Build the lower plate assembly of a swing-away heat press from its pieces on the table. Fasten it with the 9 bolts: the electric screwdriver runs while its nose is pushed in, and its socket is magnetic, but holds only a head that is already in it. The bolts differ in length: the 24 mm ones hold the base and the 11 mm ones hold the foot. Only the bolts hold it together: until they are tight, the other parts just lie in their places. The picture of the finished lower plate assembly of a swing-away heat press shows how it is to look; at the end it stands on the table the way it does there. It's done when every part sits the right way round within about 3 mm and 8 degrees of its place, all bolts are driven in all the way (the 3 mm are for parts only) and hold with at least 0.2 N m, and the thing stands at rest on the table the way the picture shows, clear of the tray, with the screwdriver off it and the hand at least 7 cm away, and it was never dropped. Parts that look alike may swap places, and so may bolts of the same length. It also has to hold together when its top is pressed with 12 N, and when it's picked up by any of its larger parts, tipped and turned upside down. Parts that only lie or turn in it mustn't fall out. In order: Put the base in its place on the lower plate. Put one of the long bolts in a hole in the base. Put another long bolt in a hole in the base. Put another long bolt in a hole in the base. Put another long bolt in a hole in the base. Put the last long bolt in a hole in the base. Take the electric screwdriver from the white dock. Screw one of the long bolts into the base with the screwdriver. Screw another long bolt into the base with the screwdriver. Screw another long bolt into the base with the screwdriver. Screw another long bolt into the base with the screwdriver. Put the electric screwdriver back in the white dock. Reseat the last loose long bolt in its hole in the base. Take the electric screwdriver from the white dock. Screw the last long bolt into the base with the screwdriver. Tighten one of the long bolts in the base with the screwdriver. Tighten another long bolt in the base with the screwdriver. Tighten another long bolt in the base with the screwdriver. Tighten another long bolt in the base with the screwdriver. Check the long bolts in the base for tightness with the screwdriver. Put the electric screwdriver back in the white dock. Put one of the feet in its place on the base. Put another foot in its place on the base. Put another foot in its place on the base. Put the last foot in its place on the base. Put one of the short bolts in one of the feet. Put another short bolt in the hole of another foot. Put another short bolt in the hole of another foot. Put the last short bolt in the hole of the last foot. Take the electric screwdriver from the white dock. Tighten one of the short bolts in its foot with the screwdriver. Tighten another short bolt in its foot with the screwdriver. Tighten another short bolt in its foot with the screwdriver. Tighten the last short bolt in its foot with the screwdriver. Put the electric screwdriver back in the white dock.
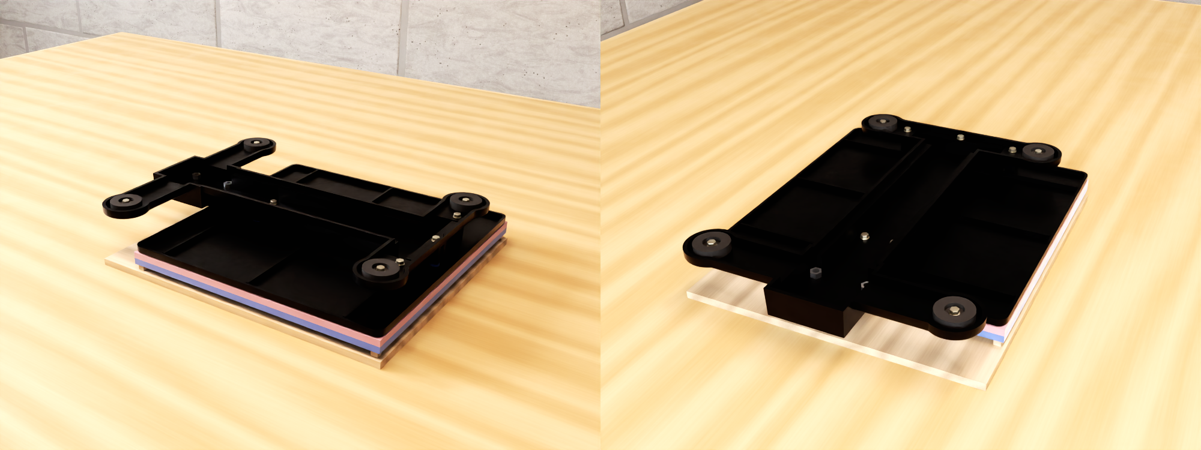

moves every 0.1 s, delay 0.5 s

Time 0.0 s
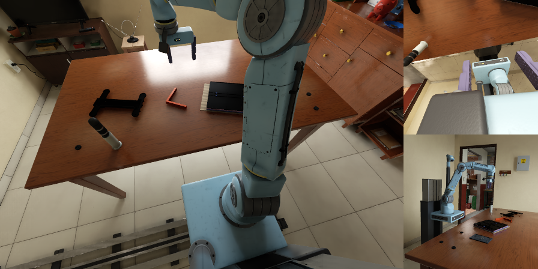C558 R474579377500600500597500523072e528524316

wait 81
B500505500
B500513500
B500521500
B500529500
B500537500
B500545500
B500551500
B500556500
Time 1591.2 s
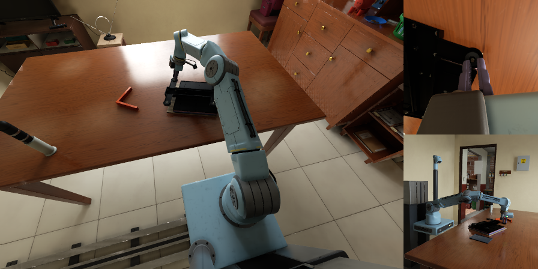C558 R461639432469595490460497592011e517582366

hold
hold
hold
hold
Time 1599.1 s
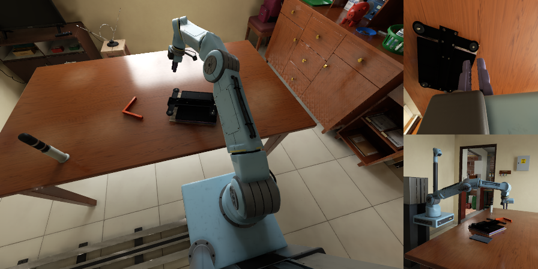C558 R462625432469595491460495592011e515577363

hold
hold
hold
hold
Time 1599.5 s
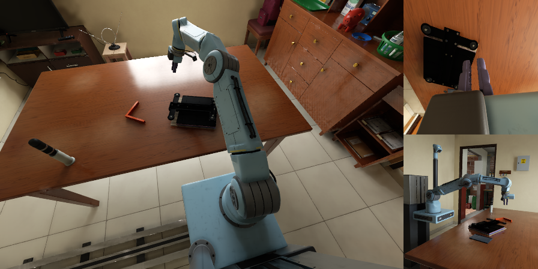C558 R461629432469595491460496592011e516578364

B500501500
B500505500
B500513500
B500523500
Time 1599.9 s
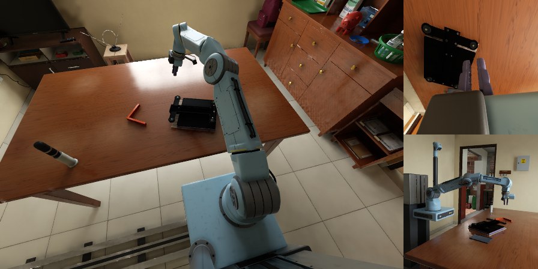C558 R461632432469595490460497592011e516580365

B500532500
B500540500
B500546500
B500552500
B500558500
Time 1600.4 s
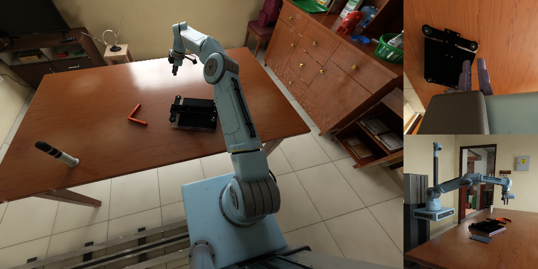C558 R461632432469595490460497592011e514580365

B500562500
B500565500
B500568500
B500568500
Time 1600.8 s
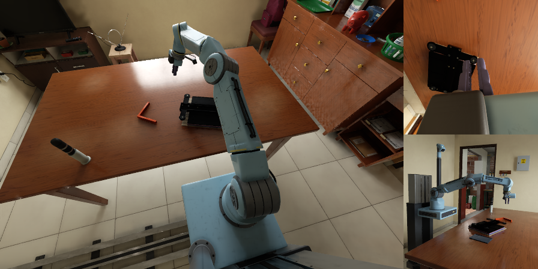C558 R461632432469595490460497592011e513580364

R501500500 B500568499
B500567499
B500563500
B500558500
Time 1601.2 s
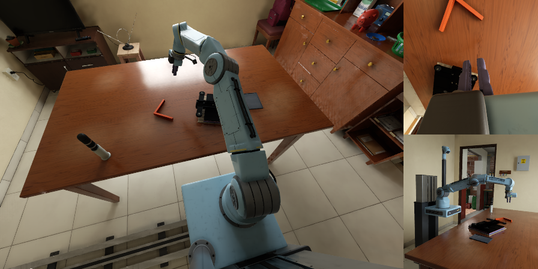C558 R461632432469595490460497592011e512580364

B500553500
B500547500
B500540500
B500532500
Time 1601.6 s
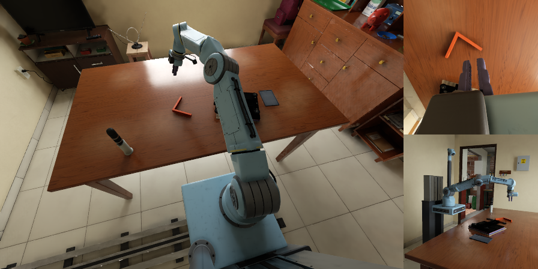C558 R462632432469595490460497592011e513580364

B500523500
B500515500
hold
hold
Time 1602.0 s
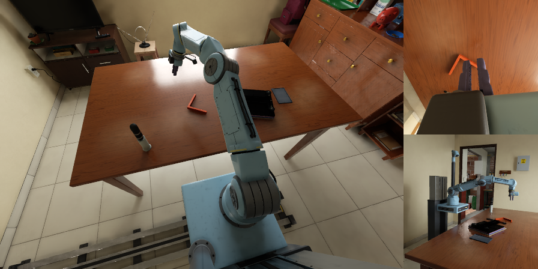C558 R461632432469595490460497592011e514580365

hold
hold
hold
hold
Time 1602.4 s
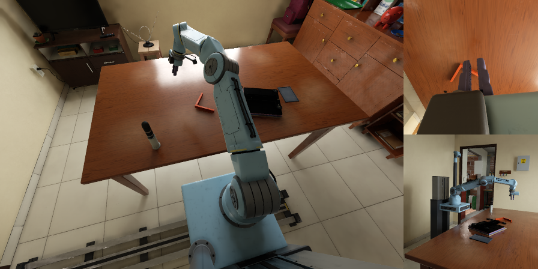C558 R462632432470595490460497592011e516580365

hold
hold
hold
hold
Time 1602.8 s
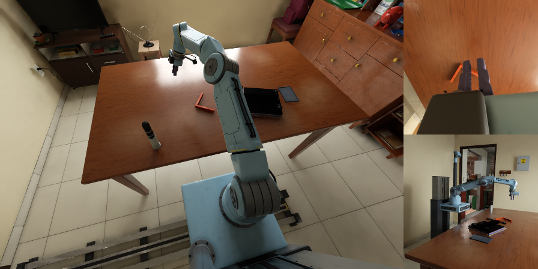C558 R461632432469595490460497592011e516580365

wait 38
R499500498500501500500
R497500493500505499500
R494499485501510498500
R490498475501515497500
R488497467501519496540
R486498461500524496540
R484498458500527495538
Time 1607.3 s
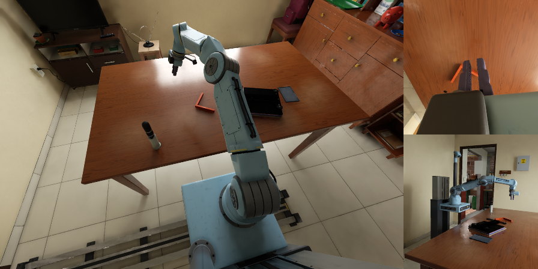C558 R461632430470595492465497594011e517577364

R483498455499529494500
R482497453499529494500
R483498453498529495500
R483498453497529495500
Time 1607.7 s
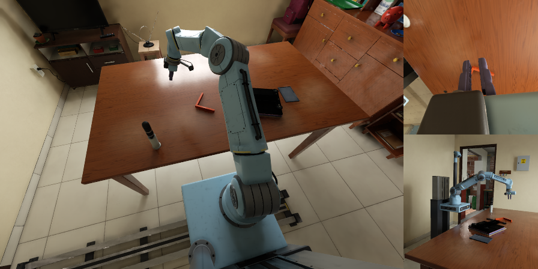C558 R455631415474597501495498600036e519561356

R484498452497529495500
R484498452497529495500
R483498451496529496500
R482498451495529496500
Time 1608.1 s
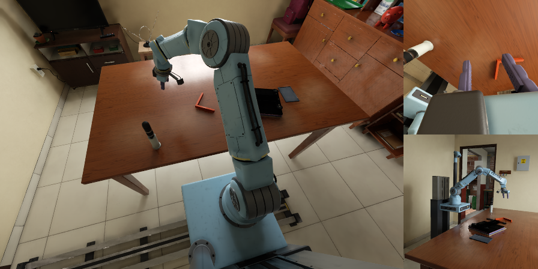C558 R448630395484598508538499593052e511546342

R483498451495529496500
R483499452495528497500
R483498455495527498500
R485499460495524499500
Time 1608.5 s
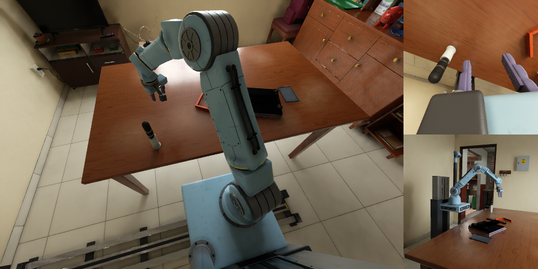C558 R441629374494600508573499568052e500538328

R491503475497515499500
R496507489498506500500
R499507498
hold
